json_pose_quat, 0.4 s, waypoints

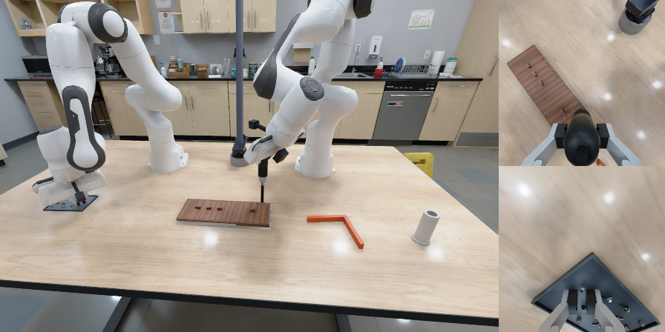R 390 -558 15, 0 0 -100, 76 -65 0, 9. L 361 126 202, -35 -41 -84, -77 64 0, 33. Camera 1050 144 532, -88 -8 -46, -9 100 -1
{"right": {"position": [0.390, -0.558, 0.015], "rotation": [0.002, -0.908, -0.419, 0.001], "gripper": 0.009}, "left": {"position": [0.361, 0.126, 0.202], "rotation": [0.254, 0.407, -0.869, 0.118], "gripper": 0.033}}

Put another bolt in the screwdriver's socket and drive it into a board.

{"right": {"gripper": 0.000}, "left": {"position": [0.361, 0.126, 0.203], "gripper": 0.001}}
